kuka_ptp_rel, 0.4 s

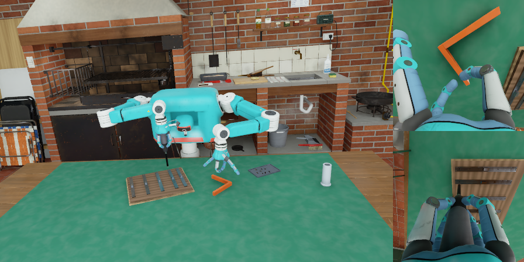R joints 88 39 -62 120 98 -96 121, 333 -75 939, -3 2 -100, 93 -37 -4, 22, tips 0 -17 123, 17 0 123, 0 19 122, -18 0 123. L joints 64 59 -60 113 -99 88 40, 433 232 827, 2 -5 -100, 91 -41 4, 10, tips 0 11 111, 96 0 109, 0 -12 111, -96 0 108. Torso joints 363. Base. Camera 1813 334 1543, -93 -14 -33, -13 99 -7

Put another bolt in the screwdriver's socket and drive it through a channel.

R: PTP_REL {A1 -0.51, A2 0.10, A3 -0.11, A4 0.29, A5 -0.54, A6 0.46, A7 0.14}
R: GRIP(7.6)
R: SET_middle({middle_x 0.0, middle_y 0.0, middle_z 1.0})
L: PTP_REL {A1 -6.88, A2 9.88, A3 4.49, A4 5.81, A5 0.96, A6 -1.22, A7 39.37}
L: GRIP(9.2)
